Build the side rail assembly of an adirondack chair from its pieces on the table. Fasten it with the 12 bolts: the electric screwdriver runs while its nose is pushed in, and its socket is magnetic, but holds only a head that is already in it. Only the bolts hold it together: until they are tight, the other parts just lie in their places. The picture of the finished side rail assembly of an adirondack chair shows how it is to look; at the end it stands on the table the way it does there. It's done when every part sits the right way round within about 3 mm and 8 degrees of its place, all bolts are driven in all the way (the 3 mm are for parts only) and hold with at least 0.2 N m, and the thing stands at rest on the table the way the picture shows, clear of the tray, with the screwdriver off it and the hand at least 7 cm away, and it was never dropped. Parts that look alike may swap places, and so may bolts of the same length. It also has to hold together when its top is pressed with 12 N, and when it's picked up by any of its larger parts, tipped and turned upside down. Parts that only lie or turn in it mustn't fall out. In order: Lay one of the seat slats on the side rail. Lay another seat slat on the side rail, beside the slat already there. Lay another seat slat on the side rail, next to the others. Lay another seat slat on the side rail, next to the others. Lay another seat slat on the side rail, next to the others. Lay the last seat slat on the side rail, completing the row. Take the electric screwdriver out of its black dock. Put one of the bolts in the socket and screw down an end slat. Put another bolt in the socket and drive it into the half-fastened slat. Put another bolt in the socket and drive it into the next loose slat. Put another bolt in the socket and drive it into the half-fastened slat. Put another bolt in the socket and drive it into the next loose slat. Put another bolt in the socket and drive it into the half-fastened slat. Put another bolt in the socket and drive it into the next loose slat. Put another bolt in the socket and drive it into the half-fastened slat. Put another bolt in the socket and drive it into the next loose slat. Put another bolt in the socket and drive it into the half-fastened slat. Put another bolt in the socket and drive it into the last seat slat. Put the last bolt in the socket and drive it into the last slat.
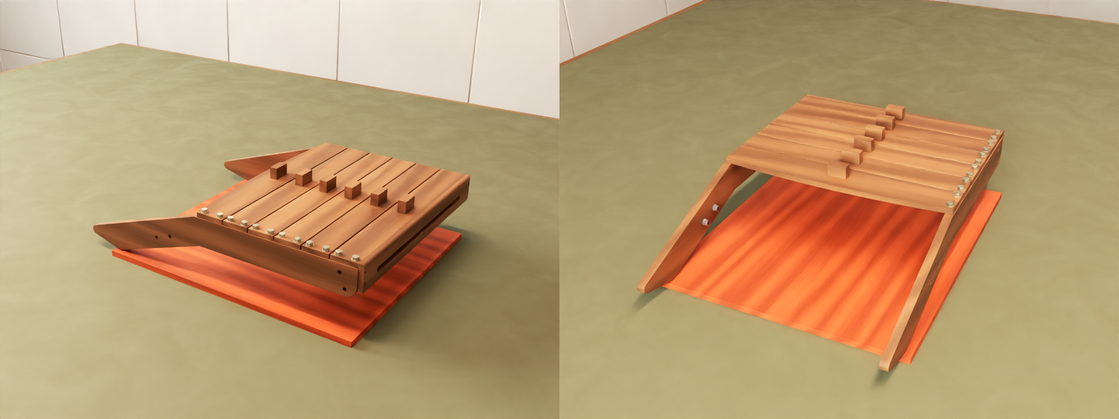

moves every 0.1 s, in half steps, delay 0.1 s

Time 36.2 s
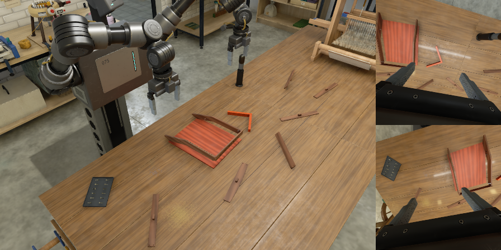C541 R473668470500600500570500571110e414585448 L554669558500600500570500571110e522588611

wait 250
R500500500500500500460
R496500496500504500460
R488502490500508500460
R477506480500516500460
R467510469500524500460
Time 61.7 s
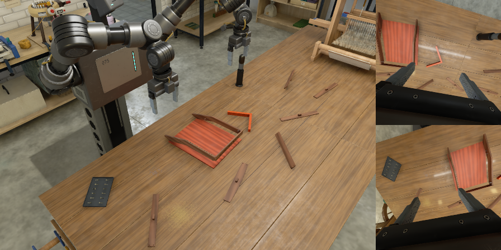C541 R472668469500600500572500570087e413586447 L554669558500600500570500571110e522588611

R456512455500534500461
R444514445500544500500
R432518435500552500500
R425520430500556500500
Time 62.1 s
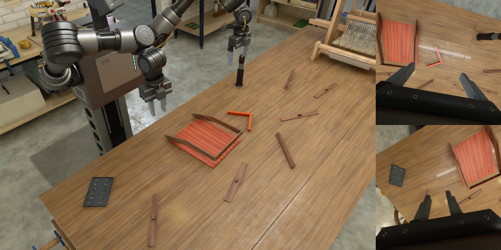C541 R465670462500600500585500553034e406587439 L554669558500600500570500571110e522588611

R424520426500558500500
R421520425500560500500
R424520428500558500500e422510458
R427520433501556502500e421500472
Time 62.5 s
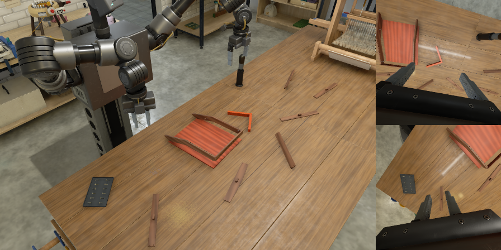C541 R452674450500600500597500523034e392592427 L554669558500600500570500571110e522588611

R435516441500548500500
R447514450500540500500
R461510461498530501500
R473508473499522503500
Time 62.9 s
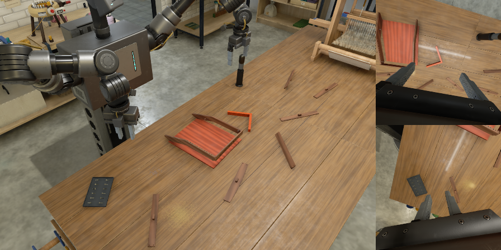C541 R438678437501600501599499485034e378593421 L554669558500600500570500571110e522588611

R486504485
R493502495500504500500
R497500499
hold
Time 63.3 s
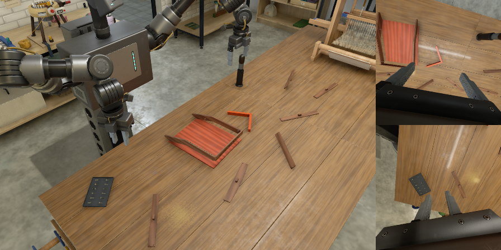C541 R434679433500600500597500475034e375595419 L554669558500600500570500571110e522588611

hold
hold
hold
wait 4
B500500502
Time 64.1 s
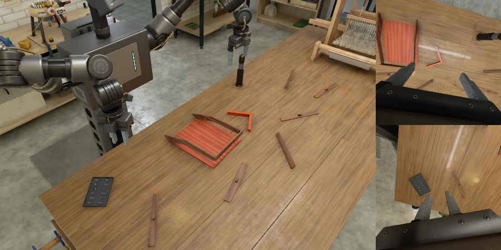C541 R434679433500600500597500475034e374595419 L554669558500600500570500571110e522588611

R505500502 L499500507500498500500 B500500507
R513500505500498500500 L498500519500496500500 B500500516
R525498510500494500500 L499500534500494500500 B500500524
R533498513500492500500 L498500543500494500500 B500500532
